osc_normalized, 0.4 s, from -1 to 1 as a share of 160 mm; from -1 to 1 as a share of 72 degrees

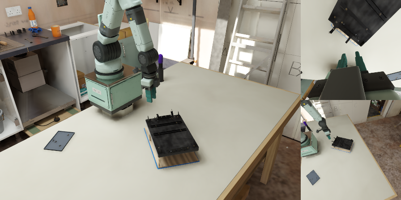R 297 -21 187, -1 6 -100, 23 -97 -7, 28. Camera 1074 -875 838, -59 64 -50, 75 66 -3

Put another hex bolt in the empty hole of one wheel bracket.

[-0.082, -0.563, -0.097, 0.058, 0.050, -0.268, 0.40]
